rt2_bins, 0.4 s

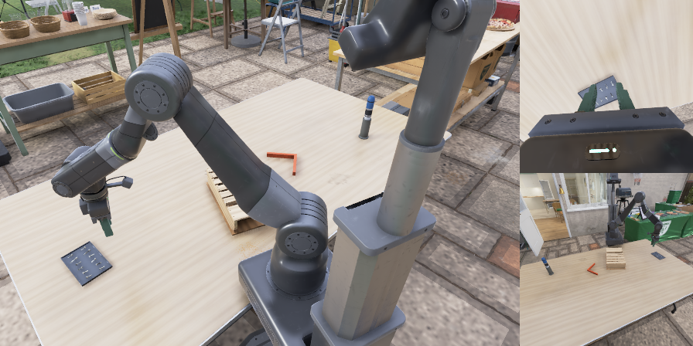R 420 422 907, 0 0 -100, -100 5 0, 35. Base. Camera -409 348 1645, 71 -36 -61, -45 -89 0

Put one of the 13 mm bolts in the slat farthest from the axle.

0 131 136 125 144 127 135 173 128 128 128
